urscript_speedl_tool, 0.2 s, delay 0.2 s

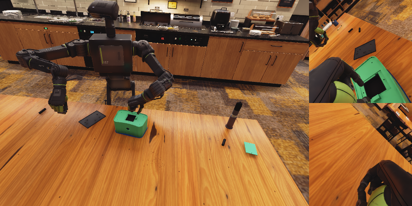R -460 588 680, 0 100 0, 6 0 -100, 0, tips 15 43 106, 19 51 108, 6 44 69, -10 41 61, -22 40 55. L -85 595 720, -10 99 3, 96 10 -25, 12, tips 15 -28 124, 15 -65 125, 6 -44 74, -10 -40 66, -22 -39 59. Base. Camera 748, 3 59 80, 100 -5 0

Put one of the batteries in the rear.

speedl(in_tool([0.003, 0.000, 0.000, 0.00, 0.00, 0.00]), a=5) # right
rq_move(255) # right
set_thumb([0.000, 0.000, 0.000]) # right
set_index([0.000, 0.000, 0.000]) # right
set_middle([0.000, 0.000, 0.000]) # right
set_ring([0.000, 0.000, 0.000]) # right
set_little([0.000, 0.000, 0.000]) # right
speedl(in_tool([0.000, 0.003, 0.000, 0.00, 0.00, 0.00]), a=5) # left
rq_move(223) # left
set_thumb([0.000, 0.000, 0.000]) # left
set_index([0.000, 0.000, 0.000]) # left
set_middle([0.000, 0.000, 0.000]) # left
set_ring([0.000, 0.000, 0.000]) # left
set_little([0.000, 0.000, 0.000]) # left
set_base([-0.012, 0.204, -0.50])
